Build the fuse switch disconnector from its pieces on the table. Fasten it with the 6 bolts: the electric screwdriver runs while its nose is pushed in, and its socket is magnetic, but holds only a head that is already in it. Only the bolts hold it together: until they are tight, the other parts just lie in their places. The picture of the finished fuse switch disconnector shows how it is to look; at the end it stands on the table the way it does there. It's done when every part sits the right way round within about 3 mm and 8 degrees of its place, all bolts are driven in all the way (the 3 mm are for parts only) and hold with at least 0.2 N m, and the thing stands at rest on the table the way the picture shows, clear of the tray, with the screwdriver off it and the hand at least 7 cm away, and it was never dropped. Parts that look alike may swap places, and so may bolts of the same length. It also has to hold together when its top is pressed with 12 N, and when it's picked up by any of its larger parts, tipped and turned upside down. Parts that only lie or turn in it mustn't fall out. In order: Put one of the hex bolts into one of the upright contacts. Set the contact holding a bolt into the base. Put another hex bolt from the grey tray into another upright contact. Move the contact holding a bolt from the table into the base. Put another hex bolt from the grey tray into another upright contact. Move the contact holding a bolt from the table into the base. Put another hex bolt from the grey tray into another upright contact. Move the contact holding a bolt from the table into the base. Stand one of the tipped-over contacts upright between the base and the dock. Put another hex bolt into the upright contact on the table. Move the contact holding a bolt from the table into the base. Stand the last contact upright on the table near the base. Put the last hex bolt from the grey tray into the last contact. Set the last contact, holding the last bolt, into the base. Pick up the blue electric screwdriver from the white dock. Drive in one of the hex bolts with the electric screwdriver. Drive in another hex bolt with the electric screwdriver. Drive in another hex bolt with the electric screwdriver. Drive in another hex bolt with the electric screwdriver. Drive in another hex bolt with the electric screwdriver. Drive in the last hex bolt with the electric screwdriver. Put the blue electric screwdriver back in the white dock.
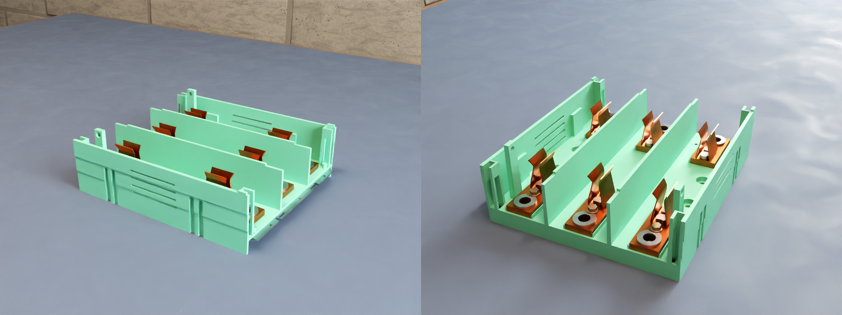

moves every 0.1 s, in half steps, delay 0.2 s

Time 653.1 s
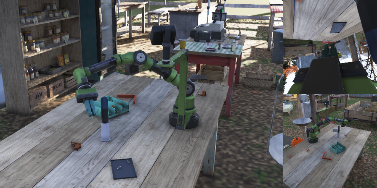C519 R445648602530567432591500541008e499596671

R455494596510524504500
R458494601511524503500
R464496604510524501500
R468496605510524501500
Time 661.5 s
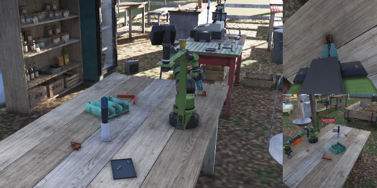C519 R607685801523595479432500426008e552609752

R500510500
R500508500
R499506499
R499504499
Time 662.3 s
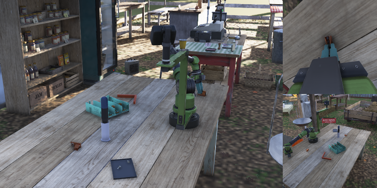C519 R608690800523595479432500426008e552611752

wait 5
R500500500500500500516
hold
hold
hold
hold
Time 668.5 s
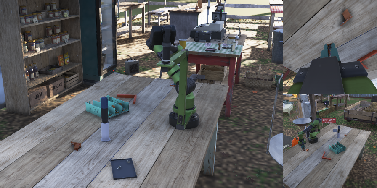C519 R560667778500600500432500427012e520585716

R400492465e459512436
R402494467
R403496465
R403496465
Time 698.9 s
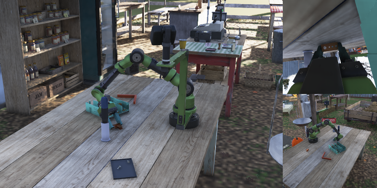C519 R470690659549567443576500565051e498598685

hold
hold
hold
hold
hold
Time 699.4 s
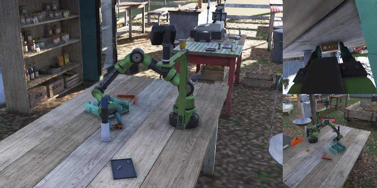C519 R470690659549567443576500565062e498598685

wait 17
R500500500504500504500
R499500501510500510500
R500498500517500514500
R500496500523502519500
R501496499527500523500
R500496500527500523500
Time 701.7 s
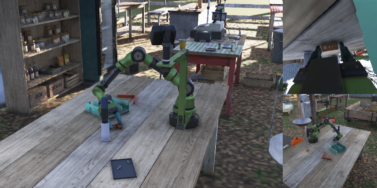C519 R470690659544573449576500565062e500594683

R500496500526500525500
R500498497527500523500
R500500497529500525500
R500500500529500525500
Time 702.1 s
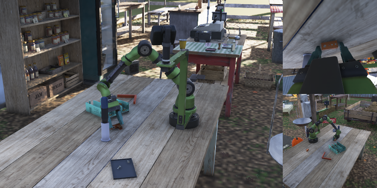C519 R470689659530589465576500565062e509584675

R500500500527500523500
R500500500527500523500
R500500500527500523500
R501500499527500523500
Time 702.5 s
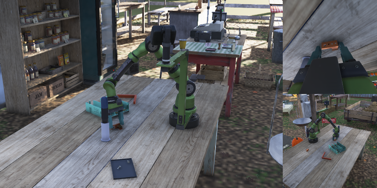C519 R470689659513598485576500565062e517578667

R503500500527500523500
R501500501529500525500e534494458
R500502500529500525500e530498460
R500502500527500523500
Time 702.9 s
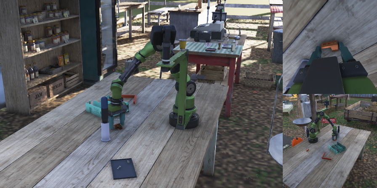C519 R470689659495600506576500565062e526575659

R501502501527500523500
R503504500527502523500
R500504497527502523500
R499504499525500523500
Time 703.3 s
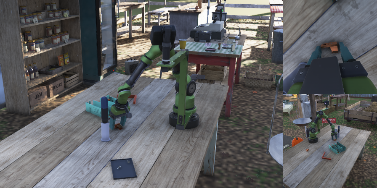C519 R470690660478594527576499565062e531575652

R499502499520500519500
R499500499514500514500
R499500499509500508500
hold
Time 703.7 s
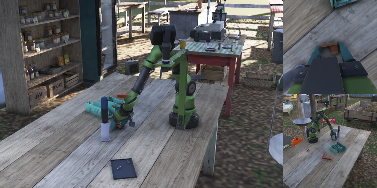C519 R470690659464583543576500565062e529577649

hold
R500500500500500500460
R500500500500500500460
R500500500500500500460
hold
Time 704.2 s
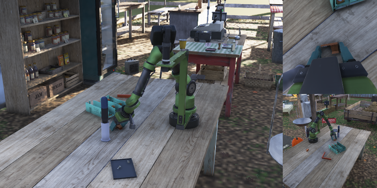C519 R470690659461580546576500565062e529577648

R500500500500500500460
R500500500500500500490
R500500500500500500490
R500500500500500500490
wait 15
R500492500e499494513
R500482500
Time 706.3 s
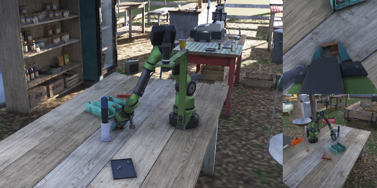C519 R470690659461580546576500565051e529577648

R497468500497500497500e508480535
R497458500494500494500
R493464502484502485500e504474562
R486484500470500474500
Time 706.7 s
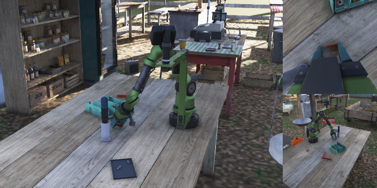C519 R470686659462581545576500565051e530575652

R480496500461500466500
R479498496458500466500
R482500496457500464500
R483502498457498464500
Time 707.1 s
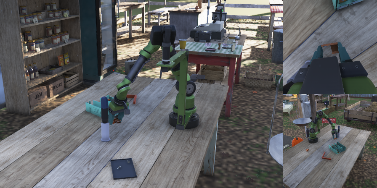C519 R467682659480595525577499564051e528571666

R484502496455498463500
R484502496457498461500
R486502497458498463500
R486502497457500464500
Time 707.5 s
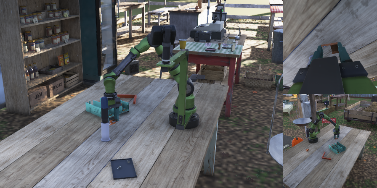C519 R463683658507599492576500565051e519575680

R486500497457500464500
R486500497457500464500
R486502497458500463500
R484502499458500463500
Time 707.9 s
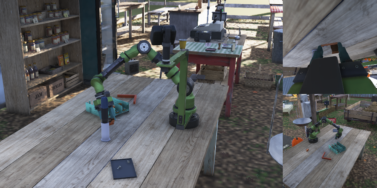C519 R460683657533586461576500565051e506588693

R486504500460500464500
R489508500461500466500
R492514500470500474500
R496520499480500483500
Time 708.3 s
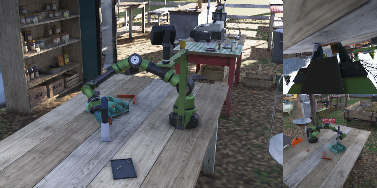C519 R457683657553559438576500565051e495608701

R499522499491500492500
R499522499497500497500
R500518500
R500514500
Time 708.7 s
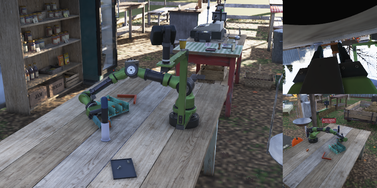C519 R456687657558544432576500565051e490624703

hold
R500502500500500500514
R500500500500500500511
hold
hold
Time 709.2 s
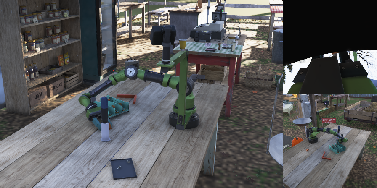C519 R456690657558544431576500565051e490626702

hold
hold
hold
hold
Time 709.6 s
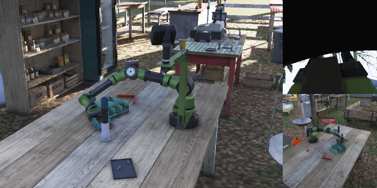C519 R456690657558544431576500565062e490626702

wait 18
R500494500
R500482500
R500466500
R500450500
R484450488507506504500
R458462468516512512466
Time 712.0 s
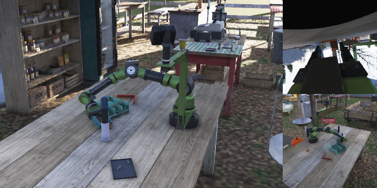C519 R456686657558544431576500565062e491623703

R439476448522516518500e498476462
R428486431526520519500
R426492421529524519500
R430496417529526519500
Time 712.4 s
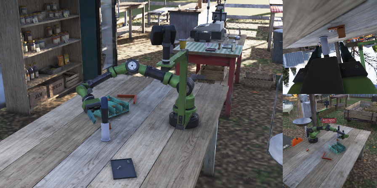C519 R448678651549555433581500559061e491616698

R437496415529528516500
R446494412527530515500
R455494408527530512500
R464498405524530509500
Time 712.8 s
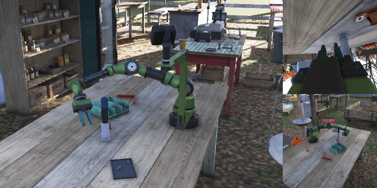C519 R433676634530574440590499544028e490613684

R472500402520530508500
R482500400517532505500
R496500397511532503500
R506504395507532501500
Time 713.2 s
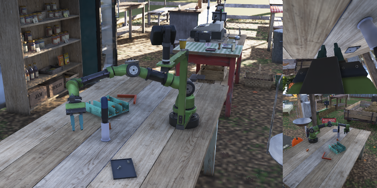C519 R425675613512586450597500523028e491614667

R516502399504532501500
R529498403499532501500
R542496407493532502500
R555498411487530502500
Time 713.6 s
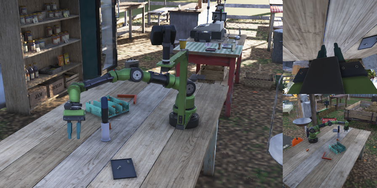C519 R426675591500589454600500500028e495614653

R563500419483530503500e537438491
R571500429480530503500
R576500440478528506500
R581502450475528509500
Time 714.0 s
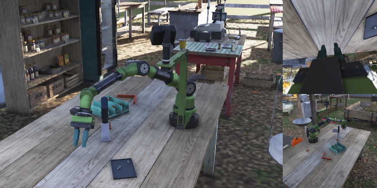C519 R437675572488585449597500477028e503603648

R587504461472528512500
R591506471471526513500
R590510484472524515500
R588512492476522516500e504494504
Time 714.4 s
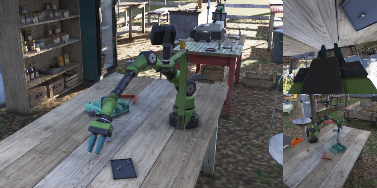C519 R454675561471573438590500457028e512591648

R576514498479518516500e501502493
R564516503481512515500
R541522503485508510500
R520528502492506506500
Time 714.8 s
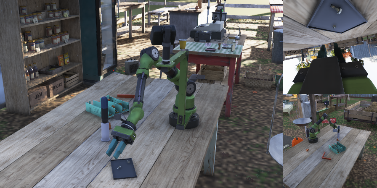C519 R473678558453557433582500442028e513589649

R507524498e481526493
R501516499
R497508500
hold
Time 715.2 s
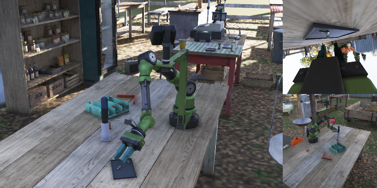C519 R479683559447549431579500439028e509594647

hold
R500500500
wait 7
R500500500500500500489
R500504500
R500510500
R499516499500498500500
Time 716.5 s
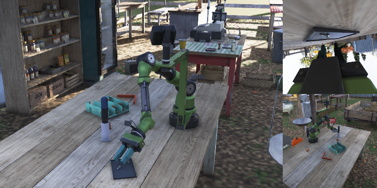C519 R479684559447549431579500439028e509595647

R500518497
R500518500
R501514501
R499508501
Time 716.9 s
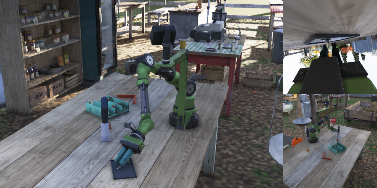C519 R479687559447549431580500439017e507597647

R500506500
hold
hold
R500500500500500500483
